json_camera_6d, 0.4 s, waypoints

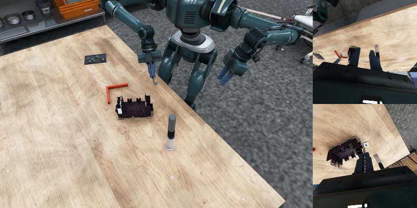R -19 -146 1075, 14 92 38, 98 -9 -16, 4. L 278 -104 905, -38 64 67, 6 74 -67, 28. Base. Camera 1654, 0 -67 -75
{"right": {"position": [-0.019, -0.146, 1.075], "rotation": [0.111, -0.391, 0.914, 0.984, -0.086, -0.156], "gripper": 0.004}, "left": {"position": [0.278, -0.104, 0.905], "rotation": [0.924, 0.214, 0.318, 0.058, 0.742, -0.668], "gripper": 0.028}, "base": [0.000, 0.000, 0.000]}

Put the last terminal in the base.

{"right": {"position": [-0.040, -0.082, 1.049], "rotation": [-0.022, -0.322, 0.946, 0.999, -0.053, 0.005], "gripper": 0.000}, "left": {"position": [0.278, -0.104, 0.905], "rotation": [0.923, 0.215, 0.318, 0.058, 0.742, -0.668], "gripper": 0.028}, "base": [0.000, 0.000, 0.000]}
